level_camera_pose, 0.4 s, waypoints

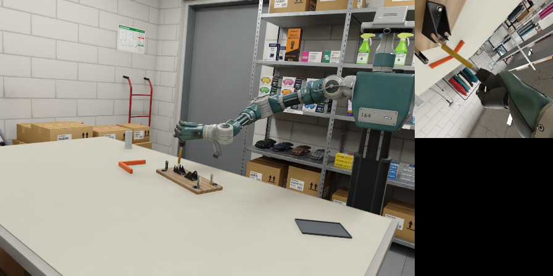R -116 221 1377, -67 -11 73, -74 18 -65, 0, tips 35 65 102, 20 39 66, 6 38 66, -10 35 60, -23 34 57. Base. Camera 420, 2 18 98, 100 -9 0
R471555594433489573426518435000t500500500i500500500m500500500r500500500l500500500 B500500500

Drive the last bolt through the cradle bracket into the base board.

R472558594433489573426518435000t499500500i501508491m500507493r498509496l501507493
